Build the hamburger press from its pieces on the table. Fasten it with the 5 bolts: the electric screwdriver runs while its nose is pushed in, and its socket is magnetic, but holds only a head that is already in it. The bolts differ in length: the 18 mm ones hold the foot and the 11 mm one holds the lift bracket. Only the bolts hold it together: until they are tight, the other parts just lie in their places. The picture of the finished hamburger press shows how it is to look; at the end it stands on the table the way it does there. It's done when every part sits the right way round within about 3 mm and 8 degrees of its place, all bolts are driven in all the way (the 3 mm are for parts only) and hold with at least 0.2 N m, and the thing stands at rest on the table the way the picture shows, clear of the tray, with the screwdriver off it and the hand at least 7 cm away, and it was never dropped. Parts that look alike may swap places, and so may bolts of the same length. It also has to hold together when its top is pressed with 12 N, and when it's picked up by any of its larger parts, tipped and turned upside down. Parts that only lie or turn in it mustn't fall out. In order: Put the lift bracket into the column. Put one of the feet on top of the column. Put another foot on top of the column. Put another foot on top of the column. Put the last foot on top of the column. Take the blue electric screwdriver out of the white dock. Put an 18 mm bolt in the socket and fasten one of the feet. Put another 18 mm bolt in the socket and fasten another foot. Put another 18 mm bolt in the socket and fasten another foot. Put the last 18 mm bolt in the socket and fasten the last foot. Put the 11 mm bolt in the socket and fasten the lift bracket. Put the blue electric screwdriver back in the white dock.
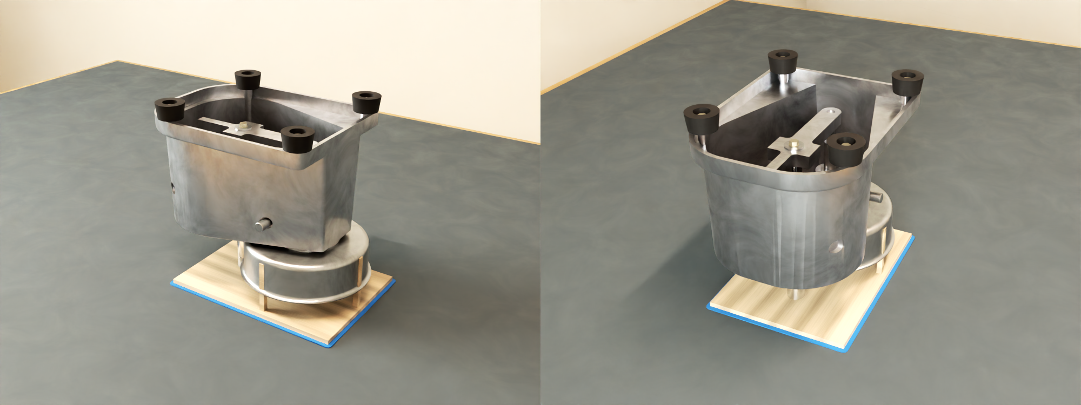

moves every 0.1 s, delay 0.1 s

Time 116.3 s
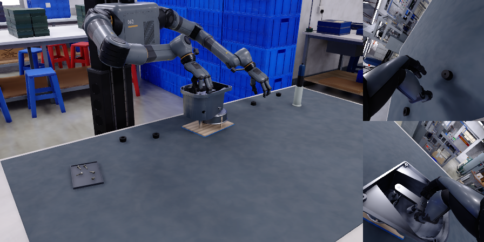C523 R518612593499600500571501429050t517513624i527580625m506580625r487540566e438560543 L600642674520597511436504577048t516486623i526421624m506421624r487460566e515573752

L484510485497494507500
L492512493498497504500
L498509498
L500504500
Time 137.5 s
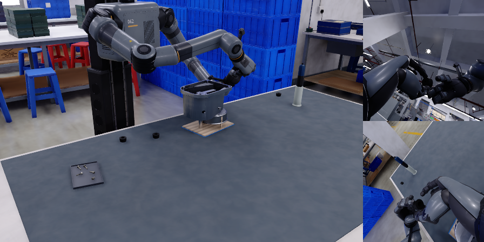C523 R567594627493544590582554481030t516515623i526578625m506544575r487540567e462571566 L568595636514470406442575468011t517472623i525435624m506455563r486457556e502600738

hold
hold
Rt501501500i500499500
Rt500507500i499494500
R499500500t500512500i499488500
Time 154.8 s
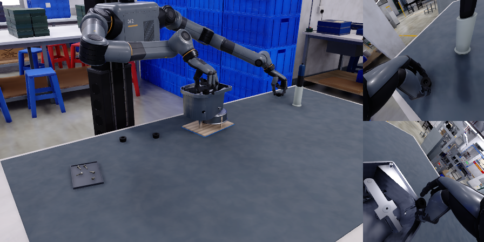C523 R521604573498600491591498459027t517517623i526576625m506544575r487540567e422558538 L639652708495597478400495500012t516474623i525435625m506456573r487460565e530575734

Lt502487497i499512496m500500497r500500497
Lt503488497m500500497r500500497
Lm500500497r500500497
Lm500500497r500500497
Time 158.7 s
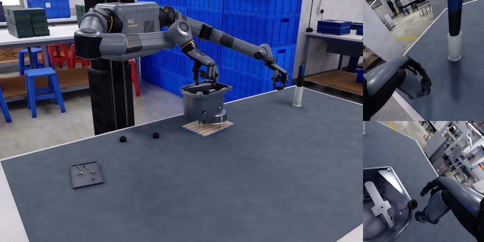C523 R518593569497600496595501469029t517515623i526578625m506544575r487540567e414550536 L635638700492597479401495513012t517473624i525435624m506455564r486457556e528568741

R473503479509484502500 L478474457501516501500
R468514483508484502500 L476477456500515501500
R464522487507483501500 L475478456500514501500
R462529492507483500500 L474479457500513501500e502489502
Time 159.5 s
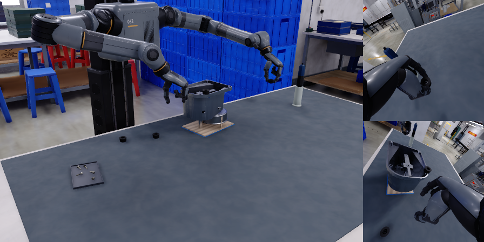C523 R487614562493599512598505520029t517515623i526578625m506544575r487540567e382540541 L610619662483598486414492551012t517473623i525435624m506455564r486457556e529560743

R468540511502484501500 L471482459499510501500
R471542512502483501500 L471482459500511501500
R475543513502483500500 L469483459500510501500
R480542512501485500500 L468483459499510500500
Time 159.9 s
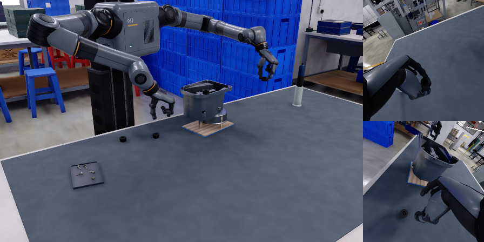C523 R474632568490599513590504544029t517515623i526578625m506544575r487540567e380544541 L596611643480597489423491564012t517473623i525435624m506455564r486457556e532560740

R486536508501489500500 L468482461499510500500
R493527504500494500500 L466482462499510500500
R498517502 L465483462499511500500
L464484462499511500500
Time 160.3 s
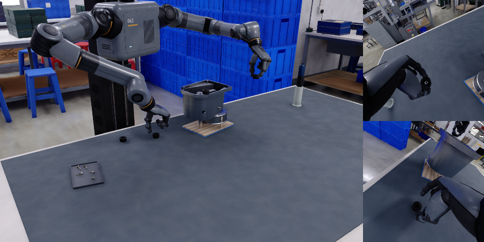C523 R470645570488599512585503553029t517515623i526578625m506544575r487540567e382551541 L581604626479597491435493575012t517473623i525435624m506455564r486457556e535563734

R500501500500500500500 L464484463499511500500
L464484463499511500500
L463486462499513500500
L461489462499515500500i499511497
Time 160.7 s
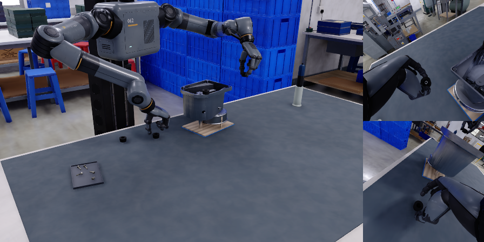C523 R470645570488599512585503553029t517515623i526578625m506544575r487540567e382551541 L564597610478597494449494586012t517473623i525435624m506455564r486457556e540566723

L463496465499515500500
L468506471499514500500
R500500500 L477514480499511500500
L489518491499506500500t502488497e501507495
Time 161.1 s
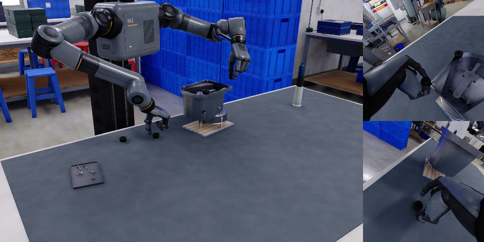C523 R470645570488599512585503553029t517515623i526578625m506544575r487540567e382551541 L550598598478597498467495594012t517473623i525435625m506455564r486457556e542569714

Re502498499 L497515499
L500507501
hold
Li499512496
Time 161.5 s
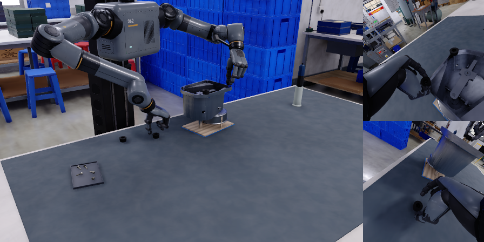C523 R470645570488599512585504553029t517515623i526578625m506544575r487540567e382551541 L549603597478597498470495595011t516473623i525435625m506455564r486457556e542570713

hold
hold
hold
hold
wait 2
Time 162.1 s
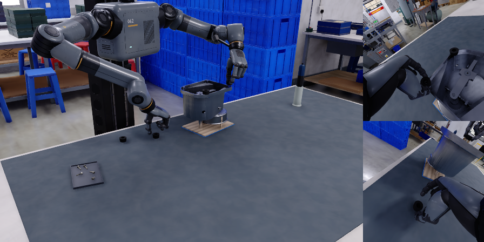C523 R470645570488599512585503553029t517515623i526578625m506544575r487540567e382551541 L549603597478597498469495595011t516473623i525435624m506455564r486457556e542570713

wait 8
Lt503488497
hold
hold
hold
L500501500
L500503501501500501500
L500505501502500503500
L500505500502500502500
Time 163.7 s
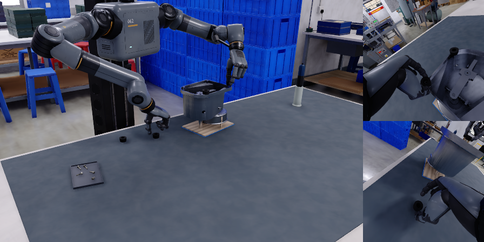C523 R470645570488599512585503553029t517515623i526578625m506544575r487540567e382551541 L549603597477597498470495595011t517473623i525435624m506455564r486457556e542570712

L500504500
hold
hold
hold
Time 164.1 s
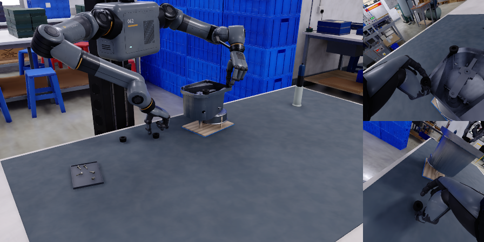C523 R470645570488599512585503553029t517515623i526578625m506544575r487540567e382551541 L549605597475597500470492595011t517473623i525435624m506455564r486457556e542571712

hold
hold
Li499512497
hold
hold
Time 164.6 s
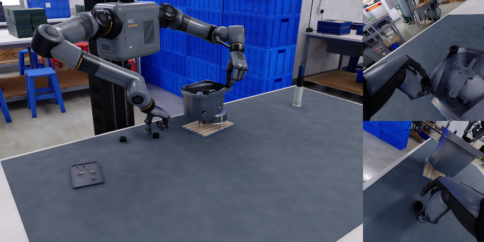C523 R470645570488599512585503553029t517515623i526578625m506544575r487540567e382551541 L549605597475597500470492595011t517473623i525435625m506455564r486457556e542571712

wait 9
Lt502492498i499508498
Lt501498500i500502500
L499499500t500501500i500499500
Lt500501500i500499500
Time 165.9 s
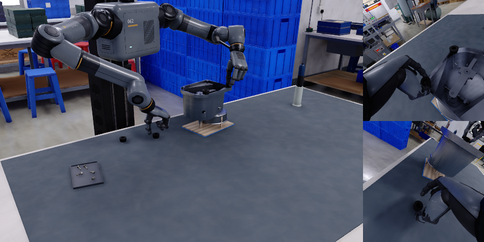C523 R470645570488599512585503553029t517515623i526578625m506544575r487540567e382551541 L549605597475597500470492595013t517474624i525434625m506455564r486457556e542571712

Lt500502500i500498500
Lt500502500i500498500
Lt500507500i501494500m500501503r500501503
Lt500508500i501492500m500500506r500502506
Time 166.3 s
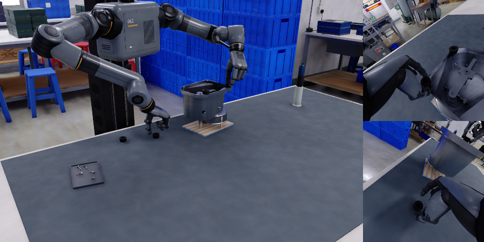C523 R470645570488599512585503553029t517515623i526578625m506544575r487540567e382551541 L548605597475597500470492595016t517476624i525432625m506455564r486457556e542571712

Lm500500506r500502508
Lm500500506
Lm500500505r500500504
Lm500500504r500500503
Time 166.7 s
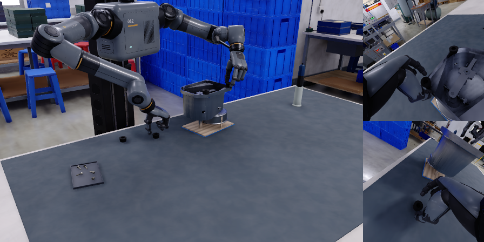C523 R470645570488599512585503553029t517515623i526578625m506544575r487540567e382551541 L549605597475597500470492595027t517483624i526424625m506456571r487460564e542571712

hold
hold
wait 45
R500502500
R500508500500500501500
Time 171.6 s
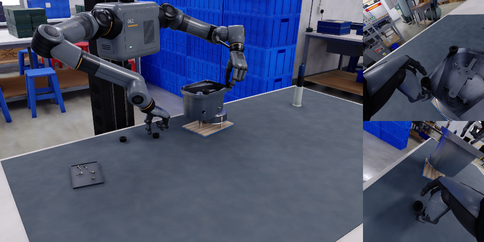C523 R470646570488599512585503553029t517515623i526578625m506544575r487540567e383551541 L548605597475597500470492595027t516483624i526424625m506456574r487460567e542571712

R499512500
R500511500
R500507500
R500503501
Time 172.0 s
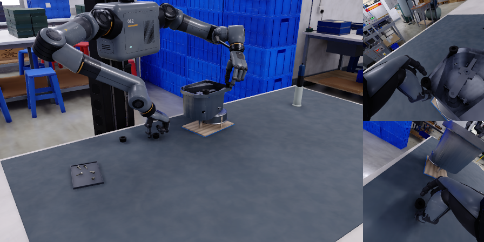C523 R470650570487598512585504553029t517515623i526578625m506544575r487540567e384554541 L549605597475597500470492595027t516483624i526424625m506456574r487460567e542571712

hold
hold
Rt500505500i499495500
Rt500511500i499489500
Rt500512500i499488500
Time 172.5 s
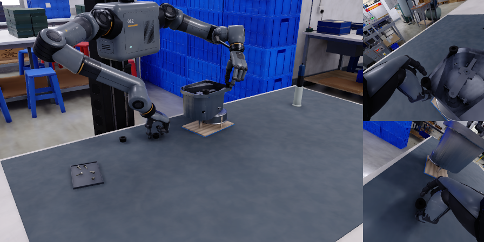C523 R470650570488598512585504553023t517519623i526573625m506544575r487540567e384554541 L549605597475597500470492595027t516483624i526424625m506456574r487460567e542571712

Rt500510500i499487500
Rt500509500i499494500
Rt501500500i500497499
Rt501505498i499493497m500500498r500500498
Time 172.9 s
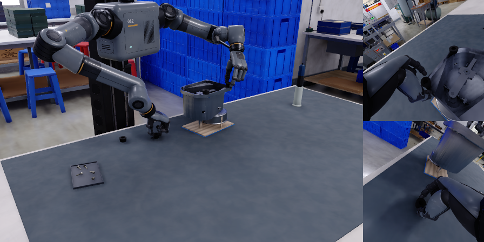C523 R470650570488598512585504553013t516526624i525566626m506544575r487540567e384554541 L548605597475597500470492595027t516483624i526424625m506456574r487460567e542571712

Rt502509497i499487495m500500497r500500497
Rt502512497m500500497
Rt502514497i499488496m500500497r500500497
Ri499488497m500500497r500500497
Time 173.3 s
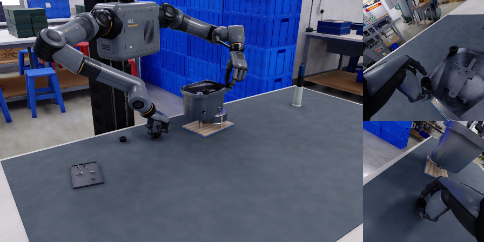C523 R470650570488599512585504553012t516525623i525564624m506544572r487540564e384554541 L549605597475597500470492595027t516483624i526424625m506456574r487460567e542571712

Rm500500497r500500497
Rt503513497m500500497r500500497
Ri499487496m500500497r500500497
Rm500500497
